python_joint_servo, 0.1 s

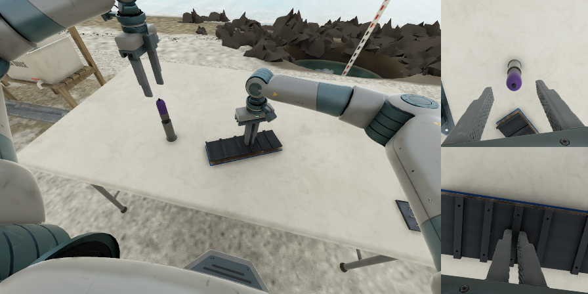R joints 84 12 -91 87 -96 87 -134, 618 18 799, 0 -1 -100, -48 88 0, 11. L joints 106 56 -89 99 101 -102 -45, 588 369 1014, -1 0 -100, 100 1 -1, 70. Torso joints 607. Base. Head 14 50. Camera 131 21 1327, 62 15 -77, 24 -97 0
right.servo_j([1.472, 0.212, -1.591, 1.512, -1.671, 1.523, -2.338])
right.gripper.move(0.011)
left.servo_j([1.853, 0.971, -1.558, 1.727, 1.769, -1.787, -0.784])
left.gripper.move(0.070)
torso.move(0.607)
base.move(0.000, 0.000, 0.000)
head.move(0.245, 0.873)

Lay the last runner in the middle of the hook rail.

right.servo_j([1.470, 0.210, -1.593, 1.513, -1.674, 1.520, -2.336])
right.gripper.move(0.000)
head.move(0.242, 0.874)
